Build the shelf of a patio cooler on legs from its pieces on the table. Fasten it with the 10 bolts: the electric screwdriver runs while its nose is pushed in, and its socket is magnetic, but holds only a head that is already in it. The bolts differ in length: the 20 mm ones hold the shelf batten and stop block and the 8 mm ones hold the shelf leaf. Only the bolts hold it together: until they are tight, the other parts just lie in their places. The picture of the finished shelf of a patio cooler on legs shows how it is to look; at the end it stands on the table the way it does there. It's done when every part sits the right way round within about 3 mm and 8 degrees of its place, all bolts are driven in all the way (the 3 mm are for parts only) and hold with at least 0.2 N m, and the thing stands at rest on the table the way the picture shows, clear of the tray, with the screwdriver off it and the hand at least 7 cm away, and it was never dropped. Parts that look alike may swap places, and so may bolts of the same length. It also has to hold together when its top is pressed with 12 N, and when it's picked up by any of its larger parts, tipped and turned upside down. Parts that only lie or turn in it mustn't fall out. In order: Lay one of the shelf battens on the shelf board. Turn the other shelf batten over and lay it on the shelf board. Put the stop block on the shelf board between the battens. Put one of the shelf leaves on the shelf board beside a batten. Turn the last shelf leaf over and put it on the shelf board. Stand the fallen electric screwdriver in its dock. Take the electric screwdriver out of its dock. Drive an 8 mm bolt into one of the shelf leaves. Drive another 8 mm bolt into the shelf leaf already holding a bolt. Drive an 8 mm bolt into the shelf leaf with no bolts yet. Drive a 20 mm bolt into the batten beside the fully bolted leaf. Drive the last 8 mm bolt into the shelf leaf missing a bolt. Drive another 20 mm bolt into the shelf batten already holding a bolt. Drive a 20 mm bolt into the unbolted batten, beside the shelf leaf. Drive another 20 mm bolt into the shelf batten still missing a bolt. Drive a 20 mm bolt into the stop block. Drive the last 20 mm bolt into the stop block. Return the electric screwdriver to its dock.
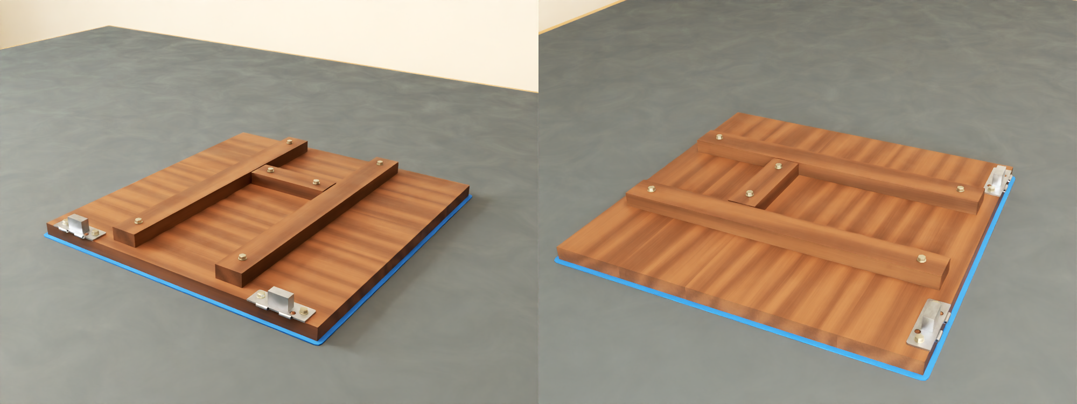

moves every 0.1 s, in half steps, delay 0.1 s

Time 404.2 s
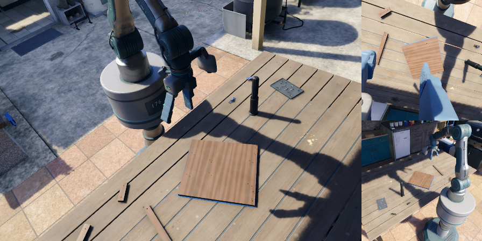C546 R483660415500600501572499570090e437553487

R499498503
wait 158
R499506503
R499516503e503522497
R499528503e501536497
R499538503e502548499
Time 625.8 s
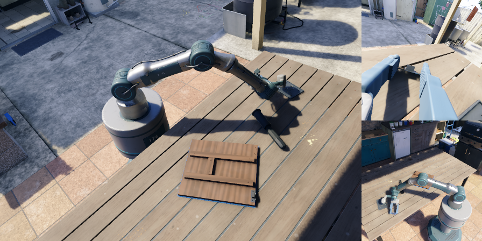C546 R572749557497538593600498504050e498666502

R498496501
hold
hold
hold
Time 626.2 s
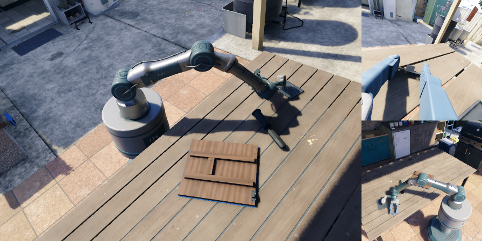C546 R572749557497538593600498504050e499666502

hold
hold
R496496501500500500514
R496496501500500500511
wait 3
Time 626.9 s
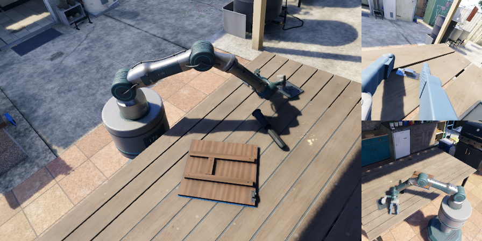C546 R572749557497538593600498504061e499666502

hold
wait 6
R500490500
R504482499
R504472499
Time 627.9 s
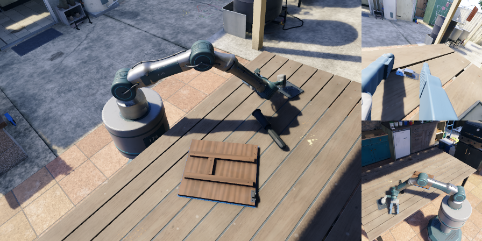C546 R573748557497538593600498504061e498666502

R502468499
R498474501
hold
hold
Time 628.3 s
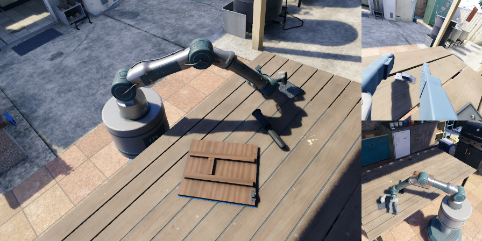C546 R573743557497538593600498504061e498663502

R498498501
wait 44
R496492501499500498469
R492476503
R485460507499496496500
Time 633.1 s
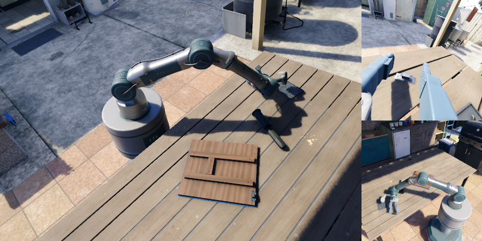C546 R573743557497538593600498504061e497663502

R482466510494490489500
R480482511490482482500
R482494510490478478500
R484498508492476475500
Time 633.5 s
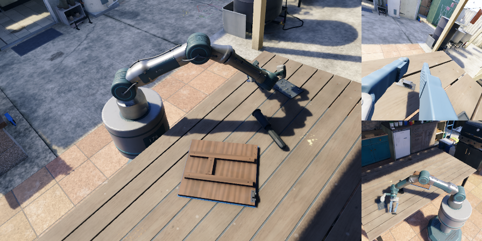C546 R571738559494542591599491510030e495657504

R484498508493476473500
R482496510493476473500
R482496510494476475500
R484498508494476475500
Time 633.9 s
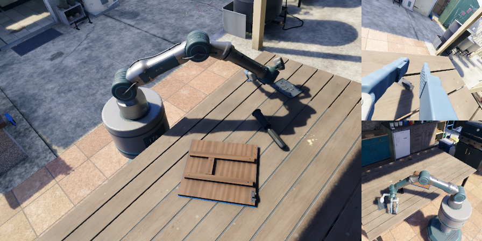C546 R568738561488548587592474528030e495655506

R485500505494474475500
R485500505494474475500
R483500506494474477500
R482498504494474477500
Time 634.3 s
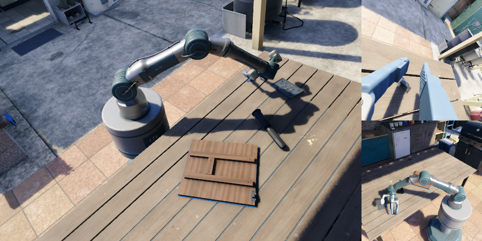C546 R565738562482555581580460545030e494654509

R486498503494472477500
R488498502494472477500
R488498502494472477500
R488496502494474477500
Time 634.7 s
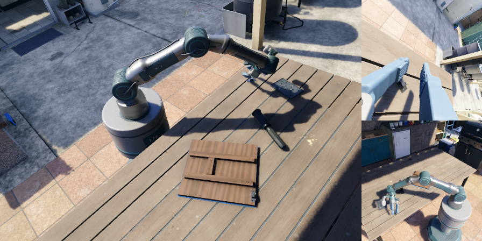C546 R562739563476562575561450561030e494653511

R490498501497472478500
R490500501497472478500
R492500501495472479500
R489498499495472479500
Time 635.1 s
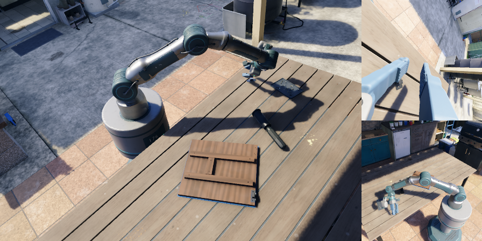C546 R560739563473568568539443573030e493652514

R489498499495470480500
R491500499495470480500
R493498498497470480500
R493498498497470480500
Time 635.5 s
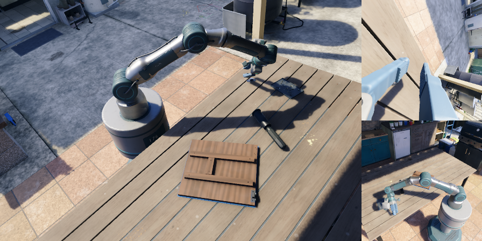C546 R559739563470575559513442580030e492651516

R495496497496470482500
R495498497496470482500
R496498495496468482500
R496498495496468482500
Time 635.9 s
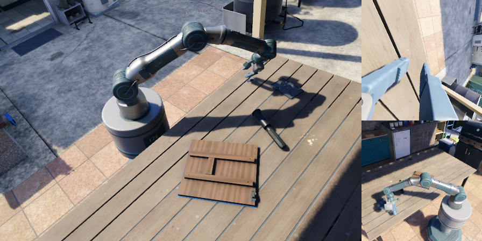C546 R558739563468580551487443581030e492650519

R497498497496468482500
R497498497496468482500
R498498494497468484500
R500498494497468484500
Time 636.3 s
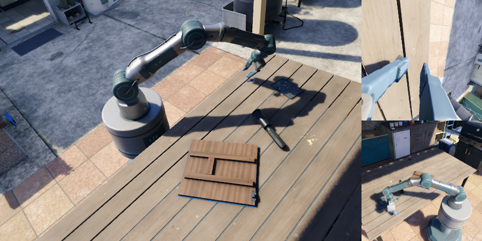C546 R558740562468585542462448576030e491650521

R500498494497468484500
R499496496497468484500
R501498496495468487500
R501500496495466487500
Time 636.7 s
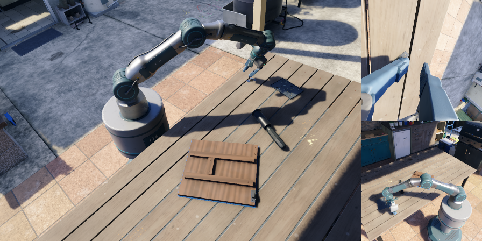C546 R558740561469589533439455566030e490649524

R503500495495466487500
R503496495495466487500
R502496493496466489500
R504498492496466489500
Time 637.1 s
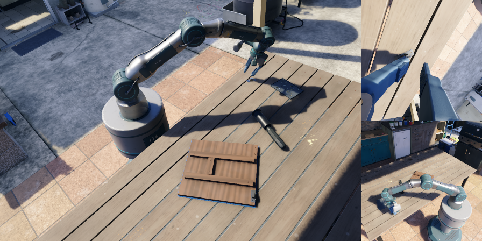C546 R560740560471593523421464549030e490649526

R506498494496466489500
R507498496494466489500
R505496496494466489500
R504496494494466489500
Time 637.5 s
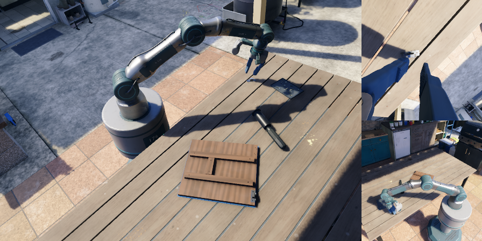C546 R561740558474596513409472529030e489650529

R506496494494466489500
R507498496493466492500
R507498496493470492500
R503500497496474493500
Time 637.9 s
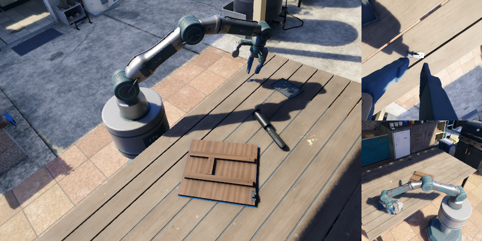C546 R563740557479598504402479506030e489649531

R496508501498482494500
R487520506499490496500
R489516506
hold
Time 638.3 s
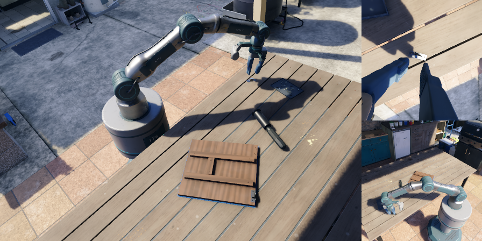C546 R563743558483598499402483492030e488648533

R497496499500500500500
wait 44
R497498497
R497504484500502500500
R495508472500504500500
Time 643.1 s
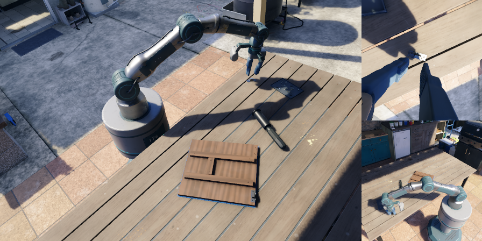C546 R562744558483598499402483492030e487648533

R493512468500504500500
R495512474500504500500
R497514486
R496516495
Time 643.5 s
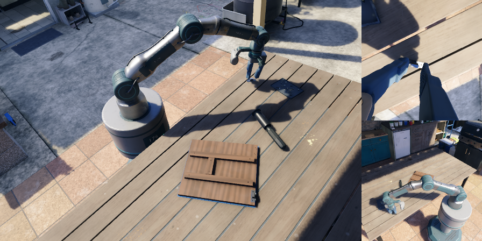C546 R562747552483598499402483495030e488647530

R496518499
R497514499
R498508501
hold
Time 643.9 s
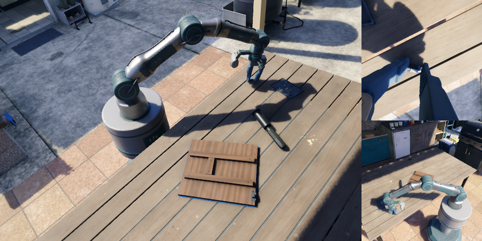C546 R562751551482598499402482495030e489649530

hold
R497496499
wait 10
R500498500
R502500499
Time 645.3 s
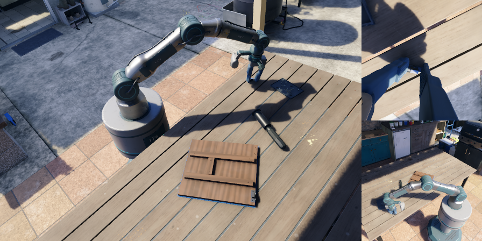C546 R562751551482598499402482495030e489649530

R502500499
R500502500
R498496501
hold
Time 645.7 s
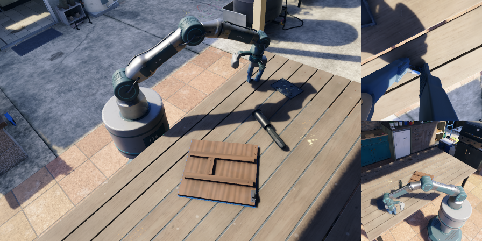C546 R563752551483598499402483495030e489650530

hold
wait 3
R498498501500500500470
hold
hold
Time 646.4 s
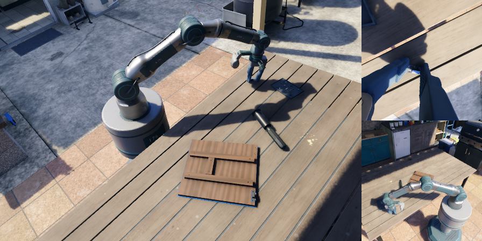C546 R563751551482598499402482495030e489650530

hold
hold
hold
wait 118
R496488499
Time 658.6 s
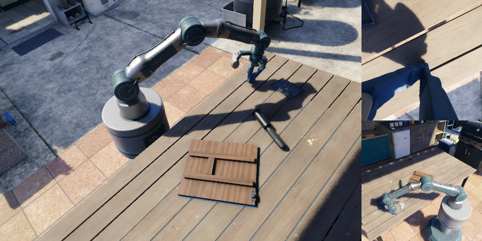C546 R563752551482598499402482495000e489650530

R496474499499500498530
R496466508
R496466518500500500500
R497472528
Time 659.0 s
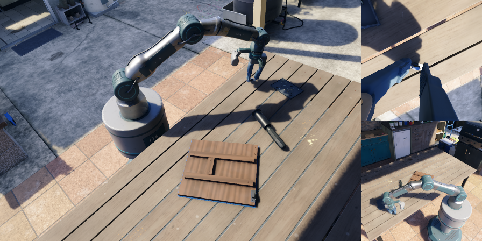C546 R563747552483599499402483495030e488648530

R498478530
R498486524
hold
hold
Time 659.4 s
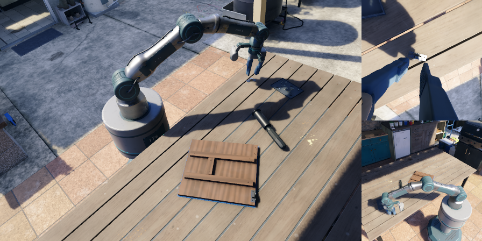C546 R563743558483598499402483495030e487648533

hold
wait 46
R496500493
R492506477
R492512469
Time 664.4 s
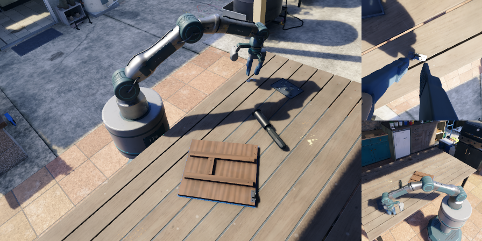C546 R562744557483598499402483495030e487648533

R492514471
R494516481
R494516489
R497516497
